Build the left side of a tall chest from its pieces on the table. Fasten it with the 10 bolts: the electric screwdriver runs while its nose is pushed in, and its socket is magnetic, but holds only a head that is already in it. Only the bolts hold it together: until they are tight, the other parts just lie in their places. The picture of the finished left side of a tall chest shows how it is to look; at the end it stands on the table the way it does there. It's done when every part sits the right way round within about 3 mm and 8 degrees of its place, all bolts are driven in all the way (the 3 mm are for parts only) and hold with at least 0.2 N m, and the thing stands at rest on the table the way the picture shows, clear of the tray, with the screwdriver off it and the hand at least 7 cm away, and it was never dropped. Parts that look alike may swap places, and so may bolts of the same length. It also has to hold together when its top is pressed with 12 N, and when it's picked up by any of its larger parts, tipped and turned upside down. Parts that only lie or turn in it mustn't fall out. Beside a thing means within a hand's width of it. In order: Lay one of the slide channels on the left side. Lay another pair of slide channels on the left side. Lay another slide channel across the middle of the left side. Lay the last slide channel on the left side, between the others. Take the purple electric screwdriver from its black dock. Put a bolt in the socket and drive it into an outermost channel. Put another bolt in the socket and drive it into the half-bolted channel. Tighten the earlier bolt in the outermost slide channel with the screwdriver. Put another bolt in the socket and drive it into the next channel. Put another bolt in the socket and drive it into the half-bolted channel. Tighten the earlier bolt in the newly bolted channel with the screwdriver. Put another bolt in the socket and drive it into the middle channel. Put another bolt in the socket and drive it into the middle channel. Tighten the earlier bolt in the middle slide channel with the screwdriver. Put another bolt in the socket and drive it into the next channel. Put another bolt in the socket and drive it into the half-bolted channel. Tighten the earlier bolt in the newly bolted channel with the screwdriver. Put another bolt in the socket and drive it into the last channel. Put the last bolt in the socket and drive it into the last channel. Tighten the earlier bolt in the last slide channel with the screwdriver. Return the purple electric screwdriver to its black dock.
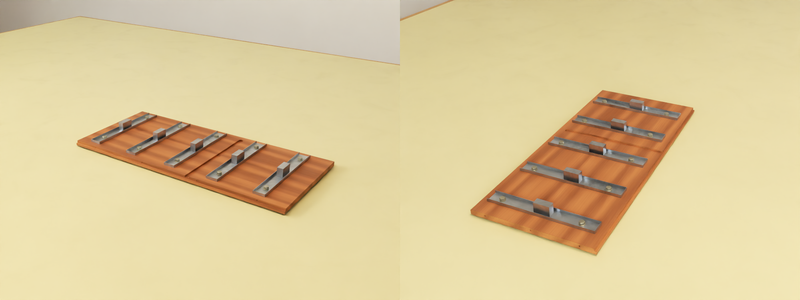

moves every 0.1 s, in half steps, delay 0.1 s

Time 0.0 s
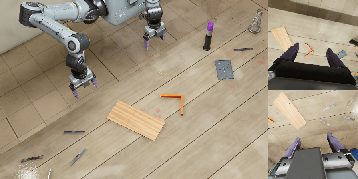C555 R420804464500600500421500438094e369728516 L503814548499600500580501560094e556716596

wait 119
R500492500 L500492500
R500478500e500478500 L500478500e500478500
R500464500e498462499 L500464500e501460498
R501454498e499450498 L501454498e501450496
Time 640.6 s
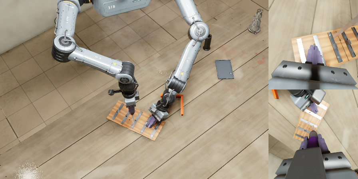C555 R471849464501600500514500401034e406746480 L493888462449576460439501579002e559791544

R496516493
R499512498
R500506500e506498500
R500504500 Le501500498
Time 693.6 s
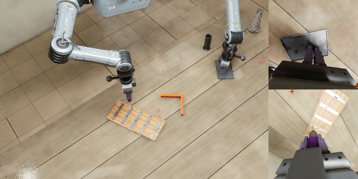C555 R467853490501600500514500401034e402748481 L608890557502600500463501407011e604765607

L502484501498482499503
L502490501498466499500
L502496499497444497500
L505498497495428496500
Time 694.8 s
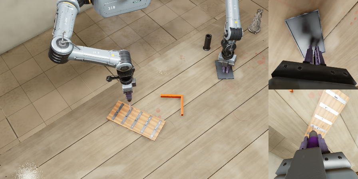C555 R467853490501600500514500401034e402748481 L611887555510599494596489473010e604764613

L505500497487410502500
L506498495485408502500
L505500497484410504500
L505500497484414504500
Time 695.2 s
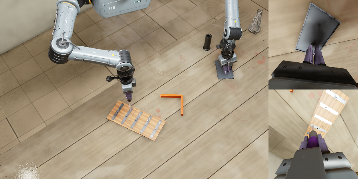C555 R467853490501600500514500401034e402748480 L612887554513599490586493550010e604764613

L505500497484424504500
L504502499487440502500
L504502499491460502500
L501504498495480503500
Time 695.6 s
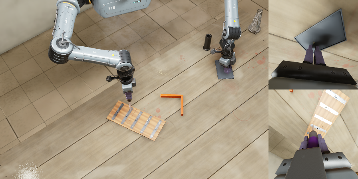C555 R467853490501600500514500401034e402748480 L613887553516598488561500579010e604765614

L501502498498492501500
L500500500500498500500
hold
hold
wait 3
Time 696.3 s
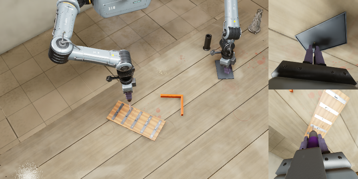C555 R467853490501600500514500401034e402748480 L613887553516598488559501581010e604765614

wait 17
L500504500
L500506500500498500500
L500510500
L502514501500498500500
L502514501500496500500
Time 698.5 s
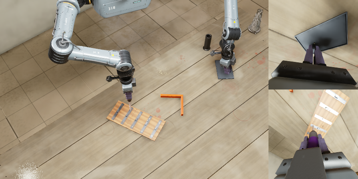C555 R467853490501600500514500401034e402748480 L613890553516598488558501582010e604766613

L500510500
L501506498
hold
L500502500500500500490
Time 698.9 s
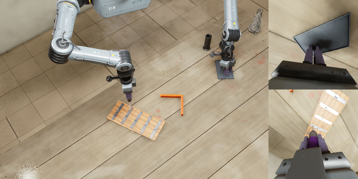C555 R467853490501600500514500401034e402748480 L613891553516598488556501583010e603767613

hold
hold
hold
hold
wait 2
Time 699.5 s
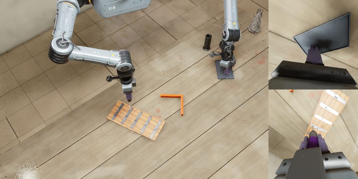C555 R467853490501600500514500401034e402748480 L613891553516598488556501583002e603767613

hold
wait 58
R500502500 L500494500
L500480500
R500504500 L499460498500504500500
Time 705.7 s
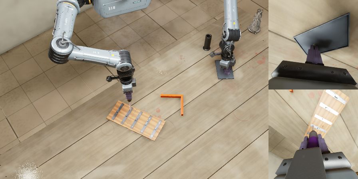C555 R467853490501600500514500401034e402748480 L613888553516598488557501582002e604766614

R500508500 L493444496502510501500
R500508500 L479452487504526501500
R500506500 L463470478508548502500
R500506500501500498500 L447486467510566503500
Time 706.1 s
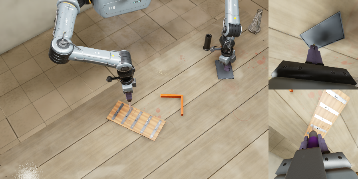C555 R467853490501600500514500401034e403749481 L607879549512599488577498563002e605761615

L437498460508580502500
R500506500 L433502459505586504500
L431500460505588504500e499518468
L433500459503590503500
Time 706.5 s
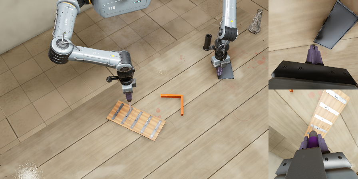C555 R467853490501600501514500401034e402749481 L593879542503599488599499510002e604765610

L433502459499590502500
L433502461498590501500
R501506502 L433500459495590503500
L433500459493588502500
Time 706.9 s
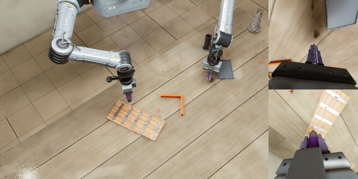C555 R467853490501600500514500401034e402749481 L578879533492599488582499443002e603771602

L433502461489588501500e494516458
Re502498501 L431502460487590502500
L434498457485588502500
L433498459483588501500
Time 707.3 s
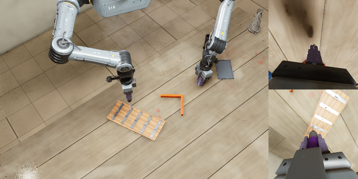C555 R467853490501600500514500401034e403748481 L561879522481597487520491402002e601773592

L433500461481588501500
L433500461477586501500
L433500459475586501500
R500504500 L433500459473586500500
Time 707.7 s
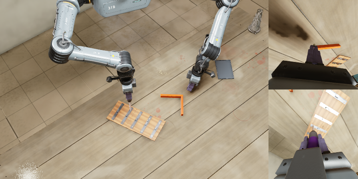C555 R467854490501600500514500401034e403748481 L548879515473595486462476410002e597777583

R500502500 L431500458470586501500
R500500500 L429500460468584501500
R501500502 L431500458466582500500
L431500458465582500500
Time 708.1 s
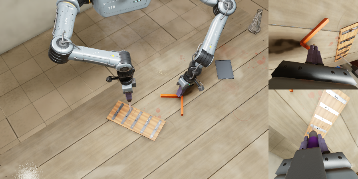C555 R467853490501600500514500401034e403748481 L532879505462591485418459459002e592780572

R500500500 L431498458463582499500
L433498459460580500500
L433498459458578502500e473498446
L433498461456578501500
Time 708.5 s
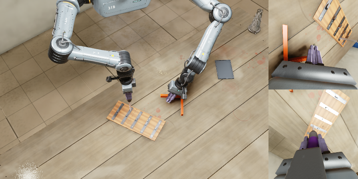C555 R467853490501600500514500401034e402748481 L516879496452586484414457528002e586781560

L433498461452578500500
L435500459452574500500
L437500460452570500500
L444498464456562499500
